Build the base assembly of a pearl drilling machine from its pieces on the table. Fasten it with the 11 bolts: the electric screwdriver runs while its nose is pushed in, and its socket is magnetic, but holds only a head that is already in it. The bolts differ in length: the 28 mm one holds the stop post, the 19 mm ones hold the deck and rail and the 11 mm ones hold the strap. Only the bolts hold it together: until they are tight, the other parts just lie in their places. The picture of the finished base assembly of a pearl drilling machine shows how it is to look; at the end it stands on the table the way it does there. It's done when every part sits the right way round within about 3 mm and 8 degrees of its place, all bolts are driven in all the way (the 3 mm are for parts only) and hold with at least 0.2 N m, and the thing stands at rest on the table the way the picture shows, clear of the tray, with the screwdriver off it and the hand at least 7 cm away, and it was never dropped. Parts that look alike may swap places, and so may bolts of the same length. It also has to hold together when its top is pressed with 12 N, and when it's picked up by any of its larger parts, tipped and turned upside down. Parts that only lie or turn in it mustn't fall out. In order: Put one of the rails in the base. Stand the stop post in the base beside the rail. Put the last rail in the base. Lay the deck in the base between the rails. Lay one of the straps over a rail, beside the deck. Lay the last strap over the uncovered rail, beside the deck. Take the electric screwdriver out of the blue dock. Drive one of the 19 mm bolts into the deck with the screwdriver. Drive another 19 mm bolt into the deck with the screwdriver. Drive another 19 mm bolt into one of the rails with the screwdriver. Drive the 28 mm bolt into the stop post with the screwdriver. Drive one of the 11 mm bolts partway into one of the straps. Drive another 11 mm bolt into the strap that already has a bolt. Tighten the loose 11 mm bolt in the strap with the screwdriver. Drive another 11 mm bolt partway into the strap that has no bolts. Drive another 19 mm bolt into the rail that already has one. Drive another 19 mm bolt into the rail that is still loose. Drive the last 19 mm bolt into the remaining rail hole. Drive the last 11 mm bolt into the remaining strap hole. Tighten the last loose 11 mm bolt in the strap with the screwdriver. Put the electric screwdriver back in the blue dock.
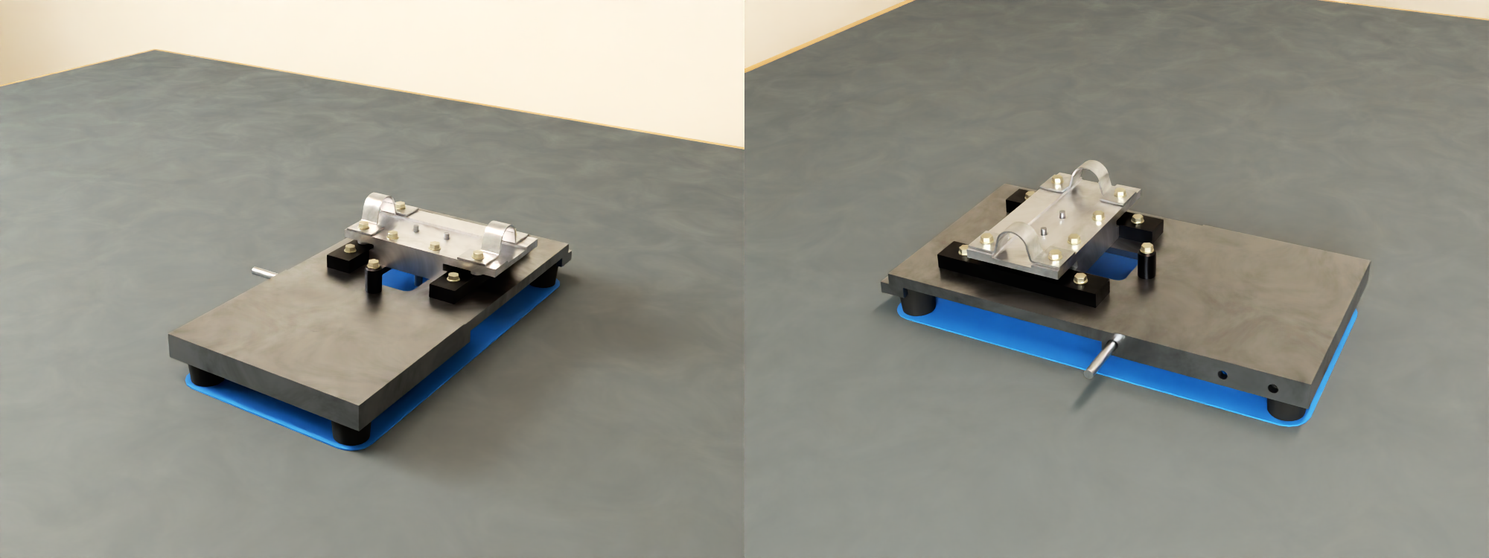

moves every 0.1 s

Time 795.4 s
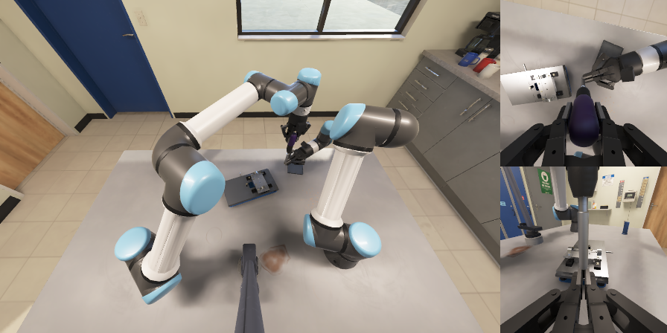C553 R549685396415514450449501586003 L547639395500600500599500517034

R500498500 L500499500500510500500
L500500500500498500500
R500499500 L500500500500489500500
L500501500500487500500
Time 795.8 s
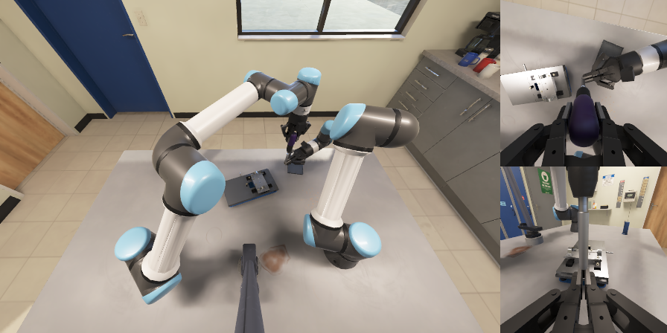C553 R549684396415514450449501586003 L547639395500600500598500522034

L500500500500491500500
L500500500500501500500
R500500500 L500501500500507500500
L500501500500505500500
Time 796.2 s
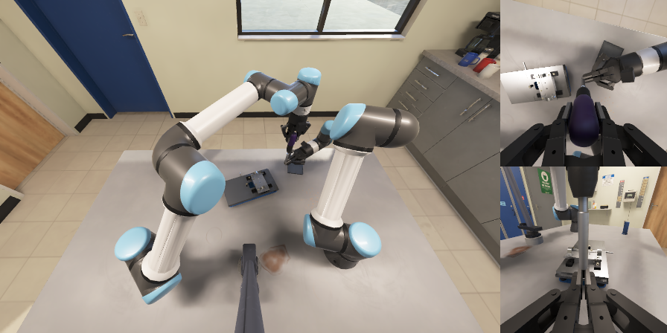C553 R549685396415514450449501586003 L547639395500600500598500521034

hold
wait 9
R500500500500500500514
R500500500500500500512
hold
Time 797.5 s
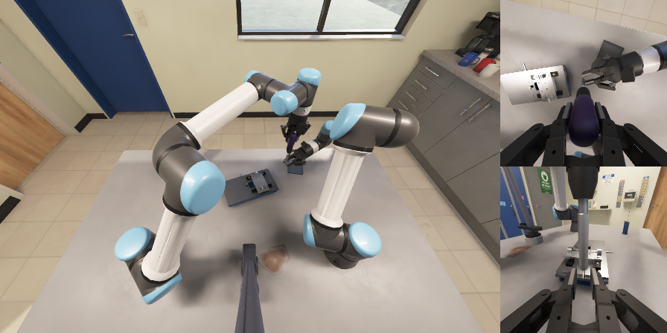C553 R549685396415514450449501586017 L547639395500600500598500520034

hold
hold
hold
hold
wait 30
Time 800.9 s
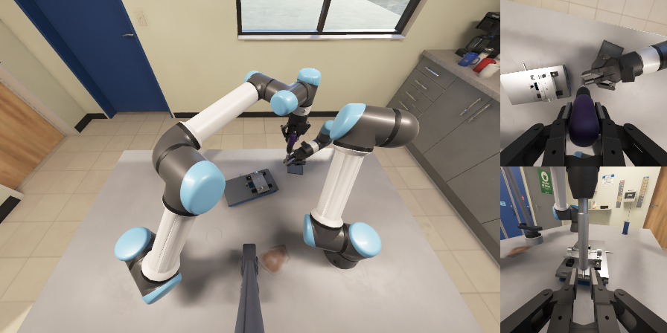C553 R549685396415514450449501586018 L547639395500600500598500520034

hold
hold
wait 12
R502500501500500499500
R507501504504500492500
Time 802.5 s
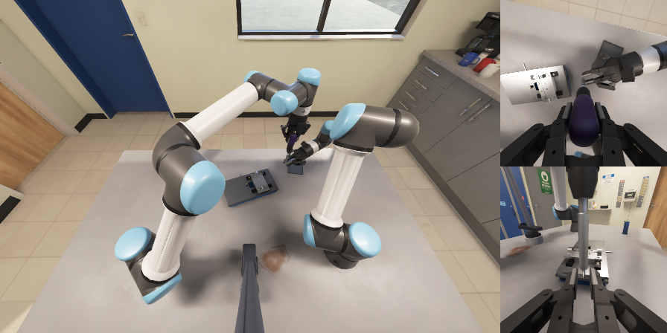C553 R550685396415515450449501586018 L547639395500600500598500520034

R513503508509500484500
R518504511513500477500
R520505513515500474491 L498499498
R518508516517501472500 L489500492500501500500
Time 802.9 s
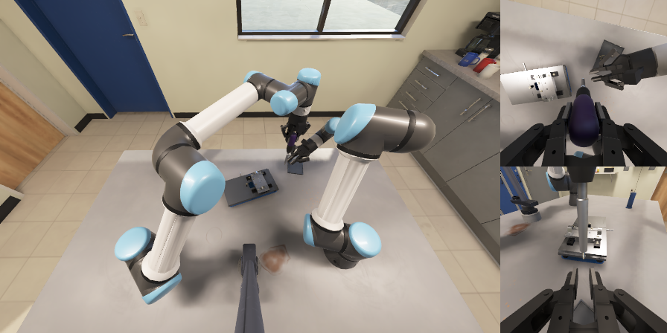C553 R557686401424547455449502586008 L547639395500600500598500520034

R515512517517501471500 L480501484500503500500
R512515519517501471500 L471501477501504499500
R510517521517501471500 L465502473501504500500
R508517521517501471500 L463501471500504500500
